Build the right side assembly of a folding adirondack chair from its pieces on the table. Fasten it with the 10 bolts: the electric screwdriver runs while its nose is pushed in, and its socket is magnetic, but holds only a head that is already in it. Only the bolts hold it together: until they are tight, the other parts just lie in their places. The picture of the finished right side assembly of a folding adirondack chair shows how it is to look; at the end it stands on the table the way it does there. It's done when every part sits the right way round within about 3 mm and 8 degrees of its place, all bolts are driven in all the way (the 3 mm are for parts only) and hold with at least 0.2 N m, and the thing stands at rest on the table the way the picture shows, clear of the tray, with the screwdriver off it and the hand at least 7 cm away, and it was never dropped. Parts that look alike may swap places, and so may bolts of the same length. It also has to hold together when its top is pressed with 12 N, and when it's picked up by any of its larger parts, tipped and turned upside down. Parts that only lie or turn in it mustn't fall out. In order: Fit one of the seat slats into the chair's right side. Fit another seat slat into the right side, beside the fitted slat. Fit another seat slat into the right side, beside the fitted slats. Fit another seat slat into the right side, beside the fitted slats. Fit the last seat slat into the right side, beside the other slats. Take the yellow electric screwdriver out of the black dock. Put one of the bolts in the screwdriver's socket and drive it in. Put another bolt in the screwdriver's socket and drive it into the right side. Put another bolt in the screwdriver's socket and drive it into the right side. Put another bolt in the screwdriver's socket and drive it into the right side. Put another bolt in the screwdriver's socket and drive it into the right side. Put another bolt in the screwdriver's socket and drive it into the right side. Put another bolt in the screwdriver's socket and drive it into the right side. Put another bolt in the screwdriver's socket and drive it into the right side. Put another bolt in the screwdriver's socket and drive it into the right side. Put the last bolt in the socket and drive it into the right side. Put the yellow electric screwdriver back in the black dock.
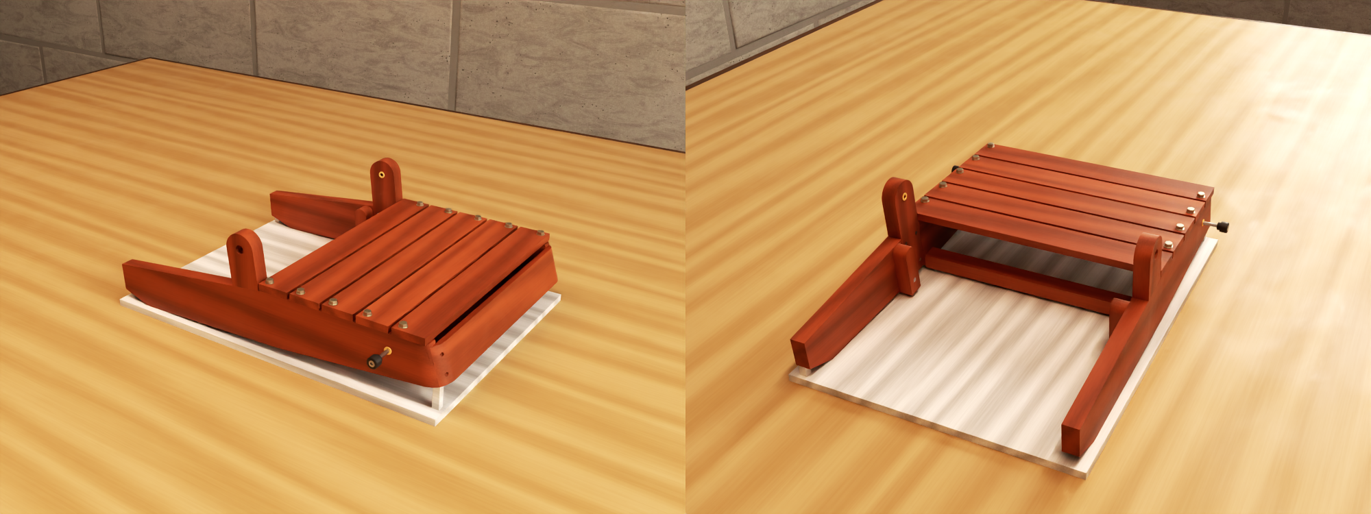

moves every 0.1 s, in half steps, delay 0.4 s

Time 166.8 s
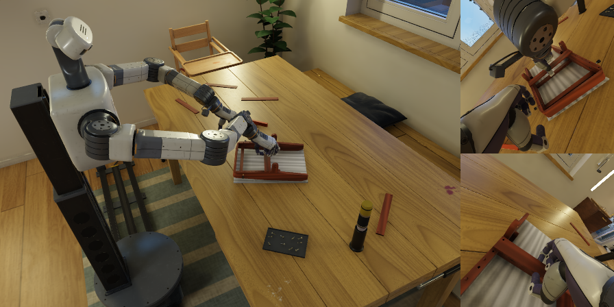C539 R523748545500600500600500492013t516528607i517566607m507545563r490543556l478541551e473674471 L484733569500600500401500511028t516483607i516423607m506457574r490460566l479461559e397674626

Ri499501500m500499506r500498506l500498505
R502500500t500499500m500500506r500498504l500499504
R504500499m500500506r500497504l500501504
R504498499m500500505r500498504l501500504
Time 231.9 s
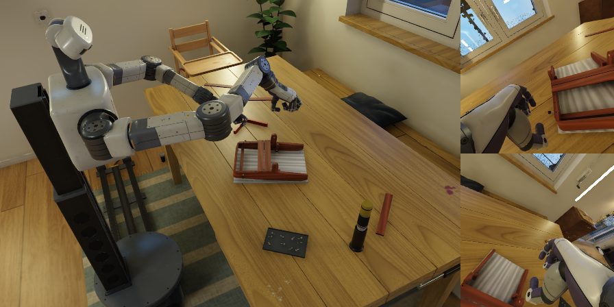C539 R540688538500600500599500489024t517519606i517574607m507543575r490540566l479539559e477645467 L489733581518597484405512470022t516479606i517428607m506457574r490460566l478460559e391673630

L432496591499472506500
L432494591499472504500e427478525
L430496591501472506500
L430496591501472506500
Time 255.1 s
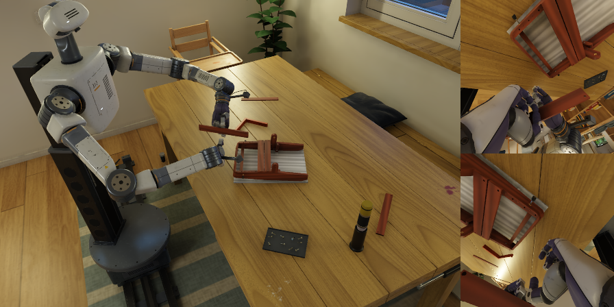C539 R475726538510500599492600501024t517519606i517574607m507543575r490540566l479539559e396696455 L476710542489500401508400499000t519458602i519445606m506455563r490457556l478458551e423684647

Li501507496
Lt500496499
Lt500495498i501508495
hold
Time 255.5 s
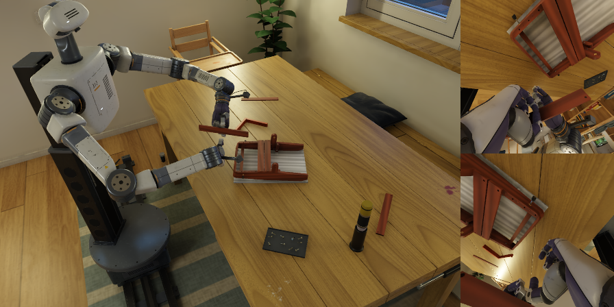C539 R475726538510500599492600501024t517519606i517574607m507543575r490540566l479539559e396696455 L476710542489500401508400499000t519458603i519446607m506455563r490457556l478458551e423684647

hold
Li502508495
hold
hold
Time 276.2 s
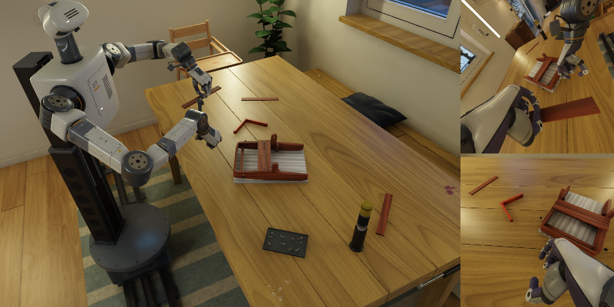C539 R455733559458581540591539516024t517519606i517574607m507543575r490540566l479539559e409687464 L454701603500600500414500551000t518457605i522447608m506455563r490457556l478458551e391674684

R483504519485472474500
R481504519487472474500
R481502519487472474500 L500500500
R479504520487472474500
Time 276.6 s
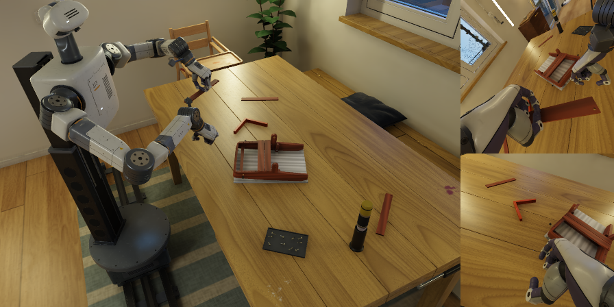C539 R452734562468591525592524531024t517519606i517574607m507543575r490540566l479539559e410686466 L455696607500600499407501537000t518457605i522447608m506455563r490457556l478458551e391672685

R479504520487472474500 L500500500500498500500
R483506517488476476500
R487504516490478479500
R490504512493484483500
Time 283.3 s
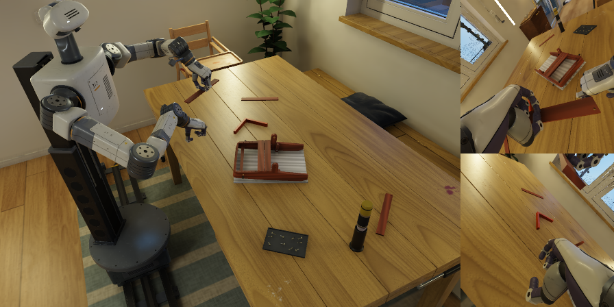C539 R444736568501600500578499562024t517519606i517574607m507543575r490540566l479539559e413684470 L455696607500600500407500536000t518457605i522447608m506455563r490457556l478458551e391672685

R434500469498520500500
R454500477498514500500
R469502487500508502500
hold
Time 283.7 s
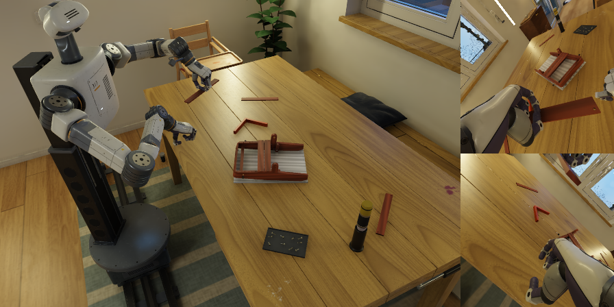C539 R430736562501600501586499550024t517519606i517574607m507543575r490540566l479539559e408689465 L455696607500600500407500536000t518457605i522447608m506455563r490457556l478458551e391672685

R496500499
R500500500498500500500
hold
hold
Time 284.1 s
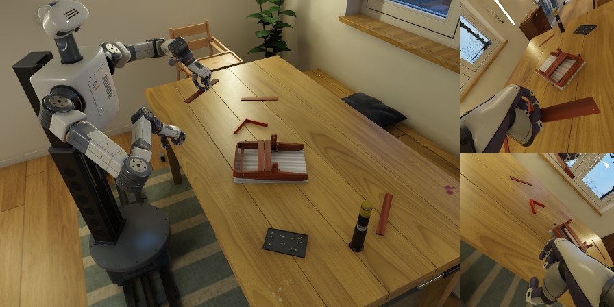C539 R419736557501600500591499541024t517519606i517574607m507543575r490540566l479539559e405692463 L455696607500600500407500536000t518457605i522447608m506455563r490457556l478458551e391672685

hold
hold
hold
hold
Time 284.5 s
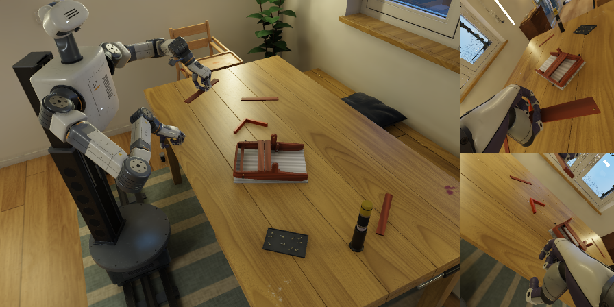C539 R419736557501600500591500541024t517519606i517574607m507543575r490540566l479539559e405692463 L455696607500600500407500536000t518457605i522447608m506455563r490457556l478458551e391672685

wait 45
R500496500 L500498500
R500492500 L500494500
R500480500 L500486502
R502470498 L500480502
R506460485500502500500 L500480502
R510454466500504500500e503468469 L500488500
R515454443500506500500 L500500500
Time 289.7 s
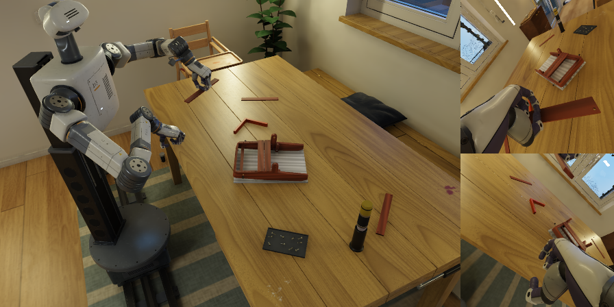C539 R419735557501600500591500541024t517519606i517574607m507543575r490540566l479539559e405692463 L455695607500600500407500536000t518457605i522447608m506455563r490457556l478458551e391672685

R522452423500508500500 L500510500
R527454408500510500500 L498516500
R530454400500510500500e450442409 L498520498
R529456398500510500500 L498516498e496498503
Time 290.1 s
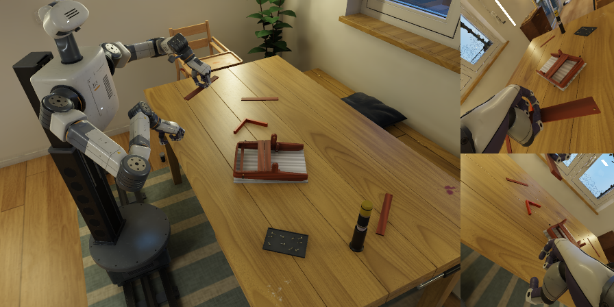C539 R420727553501600500592500539024t517519606i517574607m507543575r490540566l479539559e406688461 L455692607500600500407500536000t518457605i522447608m506455563r490457556l478458551e392671684

R529458398500510500500
R529458398500510500500
R530458400500510500500 L500500500
R530458402500510500500
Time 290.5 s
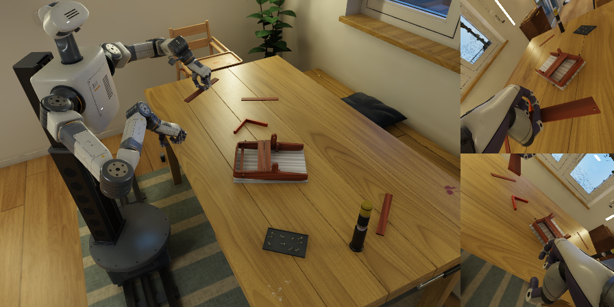C539 R426718534501600500594499533024t517519606i517574607m507543575r490540566l479539559e399679445 L454695607500600500407500536000t518457605i522447608m506455563r490457556l478458551e391672685

R530460402498510500500
R530460400498510500500e424452458
R529458396500512500500
R526460404500510500500
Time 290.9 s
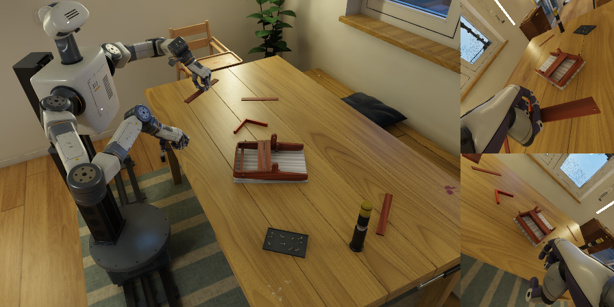C539 R431710514501600500596499526024t517519606i517574607m507543575r490540566l479539559e384669429 L454696607500600500407500536000t518457605i522447608m506455563r490457556l478458551e391671685

R523468419500508500500
R520474440500506500500
R513482459500504500500
R507490479
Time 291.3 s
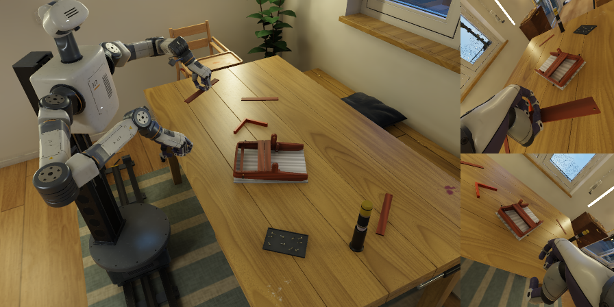C539 R437701494501600500598499519024t517519606i517574607m507543575r490540566l479539559e369659420 L454696607500600500407500536000t518457605i522447608m506455563r490457556l478458551e391670685

R503496491500502500500
hold
hold
hold
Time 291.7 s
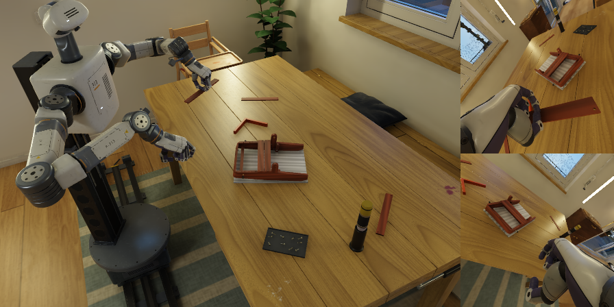C539 R441697483501600500599499516024t517519606i517574607m507543575r490540566l479539559e361656418 L454696607500600500407500536000t518457605i522447608m506455563r490457556l478458551e391670685

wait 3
R500502500
R500504500 L500504500e502510498
R500506500 L500506500
R500508500 L500508500
R500508500 L500508500e502510500
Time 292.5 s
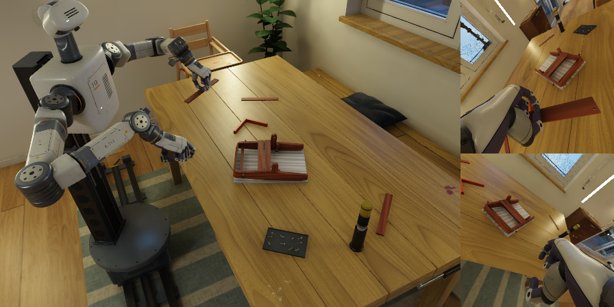C539 R441696482501600500599499515024t517519606i517574607m507543575r490540566l479539559e360656417 L454696607500600500407500536000t518457605i522447608m506455563r490457556l478458551e391670685

R500512500 L500514500
R500514500 L500516500e502518500
R500516500 L500514500
R500520500 L500518500e502520500
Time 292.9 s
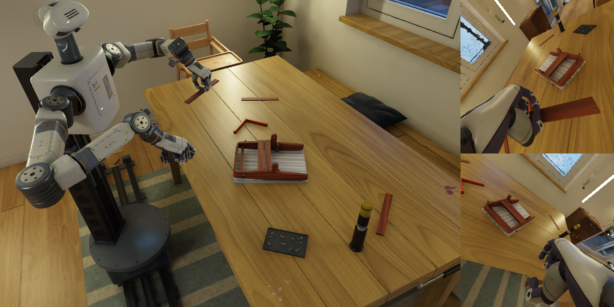C539 R441697483501600500599499515024t517519606i517574607m507543575r490540566l479539559e360657417 L455697607500600500407500536000t518457605i522447608m506455563r490457556l478458551e391671685

R500518500 L500518500
R500522500 L500522500e502526500
R500520500 L500520500
R500526500 L500524500e502530500
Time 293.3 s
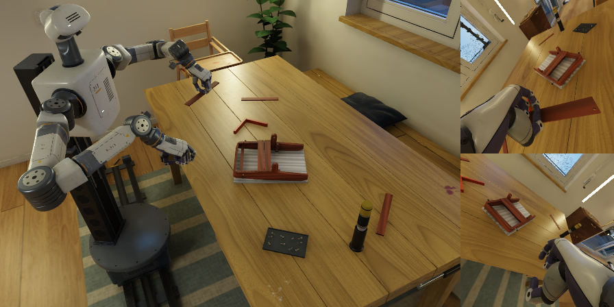C539 R441700483501600500599499515024t517519606i517574607m507543575r490540566l479539559e360660417 L454700607500600500407500536000t518457605i522447608m506455563r490457556l478458551e391674685

R500524500 L500524500e500528500
R500528500 L500528500e502532500
R500524500 L500526500e500526500
R500528500 L500528500e500528500
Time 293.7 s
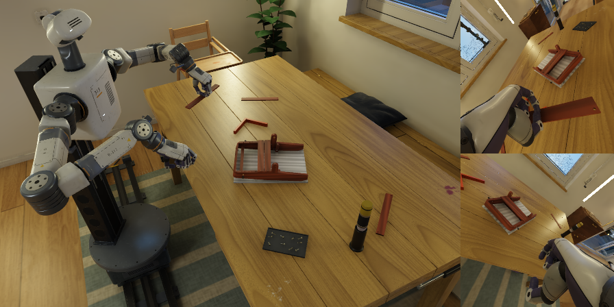C539 R441705483501600500599499515024t517519606i517574607m507543575r490540566l479539559e360664417 L454704607500600500407500536000t518457605i522447608m506455563r490457556l478458551e391679685

R500528500 L500528500e500528500
R500528500 L500528500e500528500
R500528500 L500528500e500528500
R500528500 L500528500e500530500
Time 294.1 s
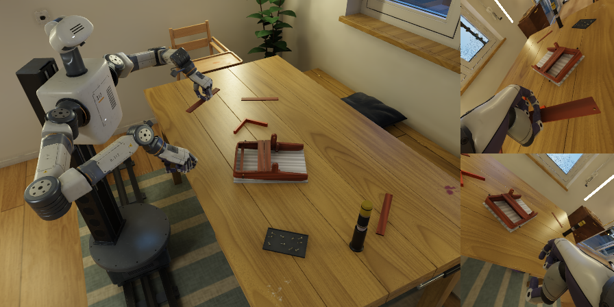C539 R441710483501600500599499515024t517519606i517574607m507543575r490540566l479539559e360670417 L455709607500600500407500536000t518457605i522447608m506455563r490457556l478458551e391684685

R500530500 L500528500e500530500
R500528500 L500528500e500528500
R500528500 L500528500e500528500
R500526500 L500528500e500528500
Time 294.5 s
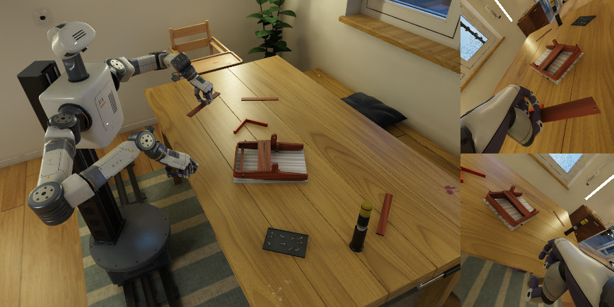C539 R441715483501600500599499515024t517519606i517574607m507543575r490540566l479539559e360675417 L454715607500600500407500536000t518457605i522447608m506455563r490457556l478458551e391690685

R500526500 L500526500
R500524500 L500524500e500524500
R500524500 L500522500
R500524500 L500522500e502528500
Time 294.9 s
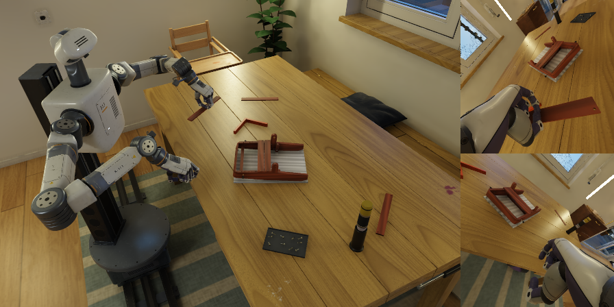C539 R441721483501600500599499515024t517519606i517574607m507543575r490540566l479539559e360681417 L454720607500600500407500536000t518457605i522447608m506455563r490457556l478458551e391695685

R500520500 L500520500
R498520500 L498522500e502524500
R500516500 L500516500
R500518500 L500516500e502520500
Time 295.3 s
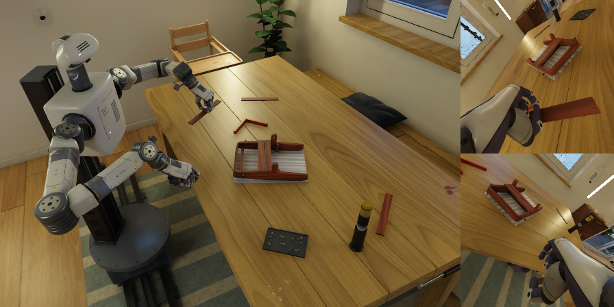C539 R441726483501600500599499515024t517519606i517574607m507543575r490540566l479539559e360686417 L454725607500600500407500536000t518457605i522447608m506455563r490457556l478458551e391700685

R502512500 L502512500
R500512500 L500514500
R500508500 L500508500e500510500
R498508500 L498508500
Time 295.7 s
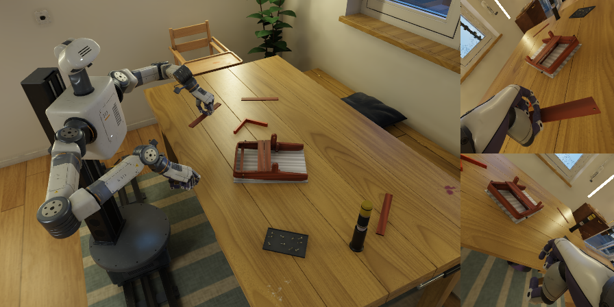C539 R441730483501600500599499515024t517519606i517574607m507543575r490540566l479539559e360690417 L454729607500600500407500536000t518457605i522447608m506455563r490457556l478458551e391704685

R500506500
L500502500
hold
hold
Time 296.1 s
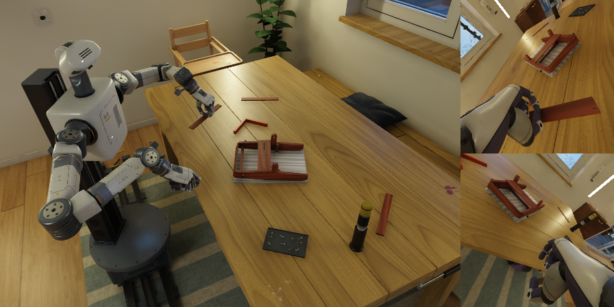C539 R441732483501600500599499515024t517519606i517574607m507543575r490540566l479539559e360692417 L455732607500600500407500536000t518457605i522447608m506455563r490457556l478458551e391706685

hold
hold
hold
hold
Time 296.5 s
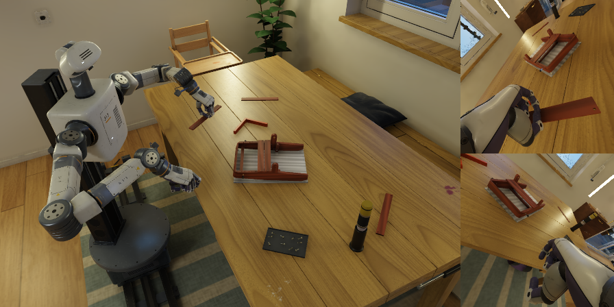C539 R441733483501600500599499515024t517519606i517574607m507543575r490540566l479539559e360693417 L454732607500600500407500536000t518457605i522447608m506455563r490457556l478458551e391707685

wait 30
L500498502
L502496510502496500500
L506490521502492500500
L511484541502484502500
L514478560502476502500
L518472580504468501500
L518466592506462501500
L516466597506460501500
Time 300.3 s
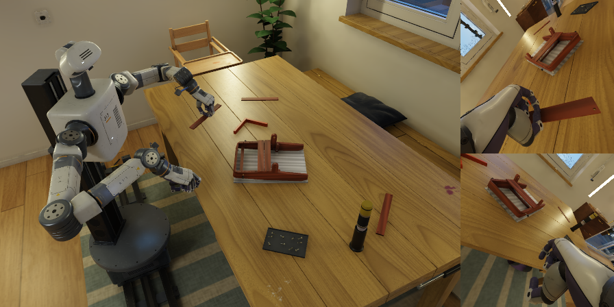C539 R441733483501600500599499515024t517519606i517574607m507543575r490540566l479539559e360693417 L455732609500600500406500534000t518457605i522447608m506455563r490457556l478458551e390706686

L514466597506460501500
L510470598506460501500
L506472596506460499500
L505472599506460499500
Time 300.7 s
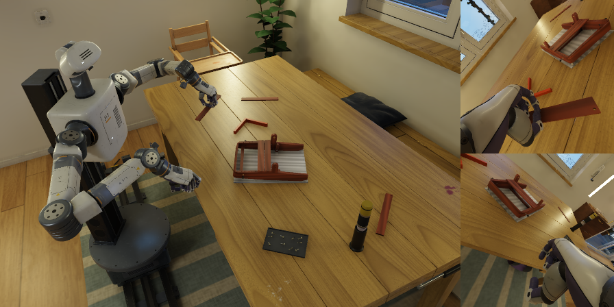C539 R441733483501600500599499515024t517519606i517574607m507543575r490540566l479539559e360693417 L458726623499600503401499514000t518457605i522447608m506455563r490457556l478458551e385701689

L503472599506460499500
L502472597504460499500
L500472595504460497500
L498472594504460497500
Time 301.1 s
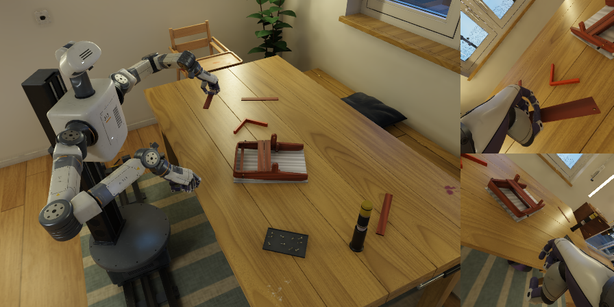C539 R441733483501600500599499515024t517519606i517574607m507543575r490540566l479539559e360693417 L460720643497600506401498486000t518457605i522447608m506455563r490457556l478458551e379695693

L495474592504458497500
L495476592504458497500
L496476594504460497500
L494478594504460497500
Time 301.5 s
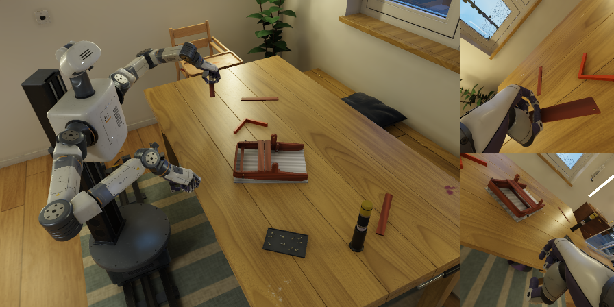C539 R441733483501600500599499515024t517519606i517574607m507543575r490540566l479539559e360693417 L460714662496600507408500460000t518457605i522447608m506455563r490457556l478458551e373689694

L491478593504460497500
L491480589502460498500
L491480589501460496500
L491482589501460496500
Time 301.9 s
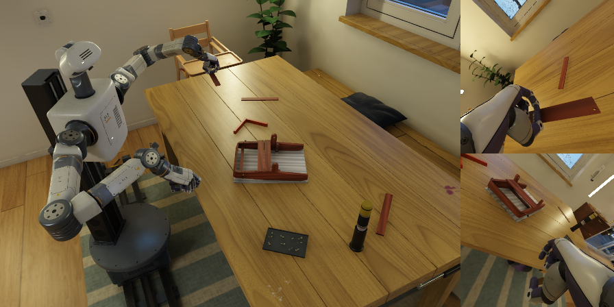C539 R441733483501600500599499515024t517519606i517574607m507543575r490540566l479539559e360693417 L459709681496600508423502436000t518457605i522447608m506455563r490457556l478458551e370687695

L487482591501458496500
L487482591501458496500
L485482594501460496500
L483484592500460498500
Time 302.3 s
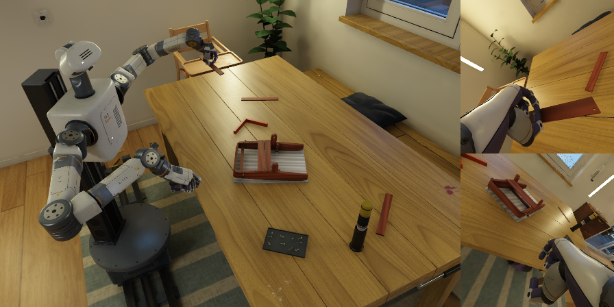C539 R441733483501600500599499515024t517519606i517574607m507543575r490540566l479539559e360693417 L458705699496600507444504417000t518457605i522447608m506455563r490457556l478458551e370686695

L481486590500460498500
L477486589499460496500
L473486590499460496500
L469486591499460496500
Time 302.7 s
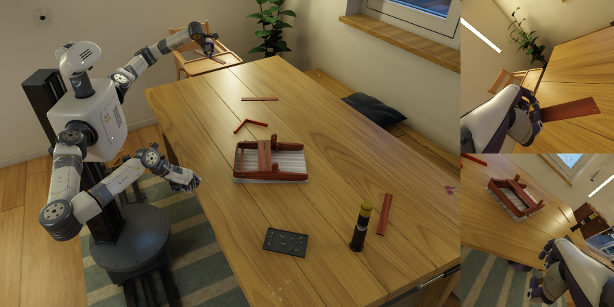C539 R441733483501600500599499515024t517519606i517574607m507543575r490540566l479539559e360693417 L455702718497600506470505405000t518457605i522447608m506455563r490457556l478458551e372688695

L468490589500460498500
L468490589500460498500
L468490587500460498500
L472490576499466496500
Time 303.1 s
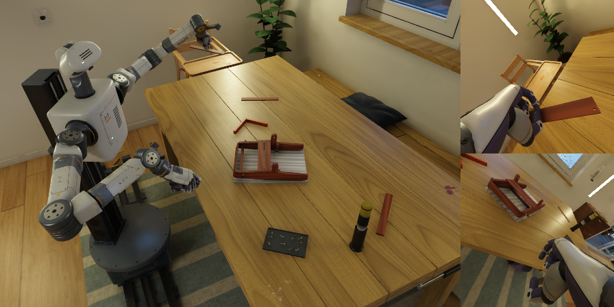C539 R441733483501600500599499515024t517519606i517574607m507543575r490540566l479539559e360693417 L450699736498600504497504400000t518457605i522447608m506455563r490457556l478458551e379690693

L476492563500472498500
L483494545500480500500
L491494530502488500500
L496496515
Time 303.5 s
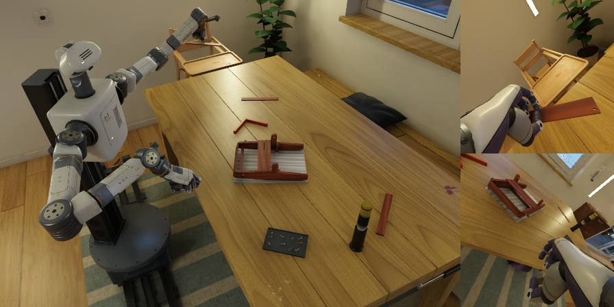C539 R441733483501600500599499515024t517519606i517574607m507543575r490540566l479539559e360693417 L444697753499600501525501403000t518457605i522447608m506455563r490457556l478458551e388688689

L499498506502498500500
hold
hold
hold
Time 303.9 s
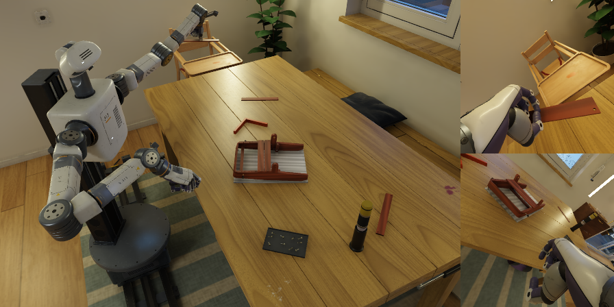C539 R441733483501600500599499515024t517519606i517574607m507543575r490540566l479539559e360693417 L440696763500600499539499408000t518457605i522447608m506455563r490457556l478458551e396680685

hold
B500500498
B499501490
B498502477
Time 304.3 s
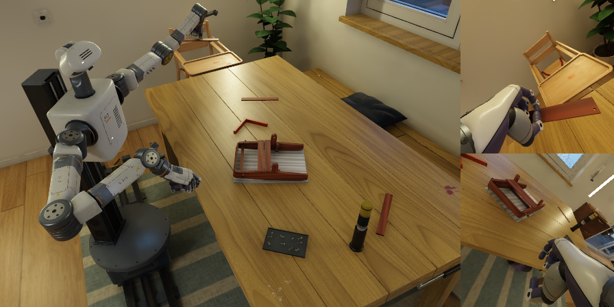C539 R441733483501600500599499515024t517519606i517574607m507543575r490540566l479539559e360693417 L440696764500600500540500408000t518457605i522447608m506455563r490457556l478458551e397679685

B498504461
B497506448
B495507437
B494507430
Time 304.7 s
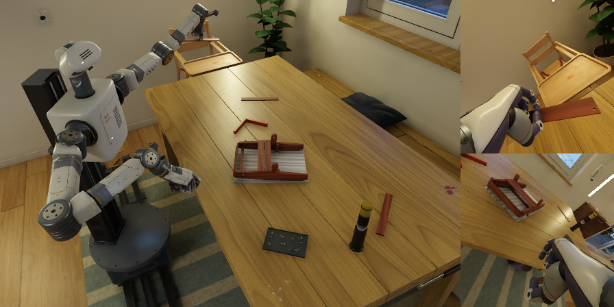C539 R440733482501600500599499514024t517519606i517574607m507543575r490540566l479539559e359693417 L442696763500600500539500408000t518457605i522447608m506455563r490457556l478458551e398679684

B494507426
B494507425
B494507428
B494506434
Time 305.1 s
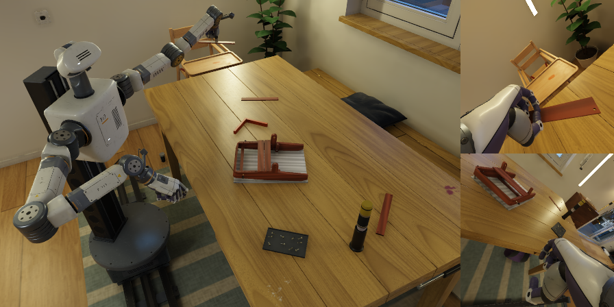C539 R427733469501600500600499500024t517519606i517574607m507543575r490540566l479539559e337693417 L469696747500600500526500403000t518457605i522447608m506455563r490457556l478458551e414679675

B494504442
R498500500 B495503454
B497502467
B499501483
